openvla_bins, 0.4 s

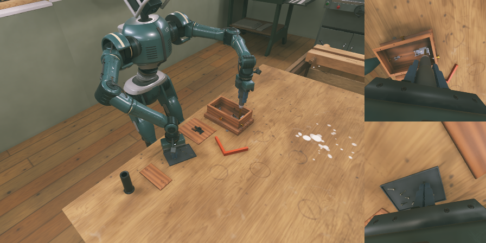R -39 174 1175, 5 76 64, -95 24 -20, 2. L 318 -123 1234, 4 76 65, 29 61 -74, 35. Base. Camera 905, -5 -76 -65

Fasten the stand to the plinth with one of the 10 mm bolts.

132 104 117 132 122 108 1 127 113 115 128 128 128 1 128 128 128
